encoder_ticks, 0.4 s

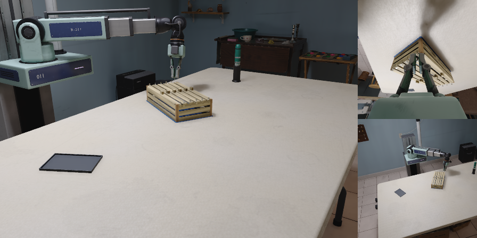R joints -42 91 82 82 -14 -97 109, 529 370 103, 8 -24 -97, 92 38 -1, 6. Torso joints 580. Base. Camera 1405 -873 449, -53 77 -35, 82 57 -1
1565,3086,82,82,1893,945,3287,6,580,0,0,2048

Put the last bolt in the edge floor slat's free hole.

1565,3080,82,82,1892,950,3288,0,580,0,0,2048
